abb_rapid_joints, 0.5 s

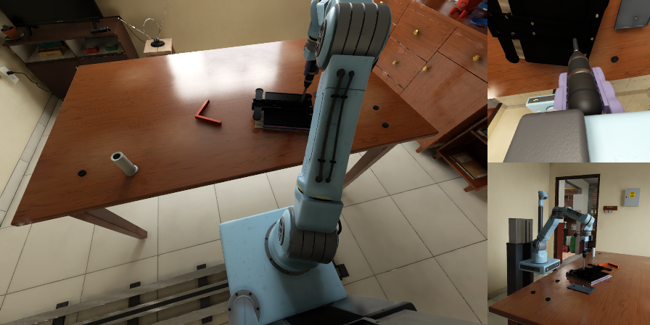R joints 21 36 -3 71 -24 88 -50, 603 -233 218, -1 0 -100, 0 -100 0, 32. Torso joints 410. Base. Camera 8 168 624, 52 -13 -84, -24 -97 0
MoveAbsJ [21.4,36.2,-3.2,70.5,-24.0,87.6,-49.9], vmax, fine, tool0;
g_MoveTo 32.4;
Set_torso [409.9];
Set_base [0.0,0.0,0.0];

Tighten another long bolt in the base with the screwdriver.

MoveAbsJ [25.9,37.6,-3.5,69.3,-23.7,87.2,-54.5], vmax, fine, tool0;
g_MoveTo 0.0;
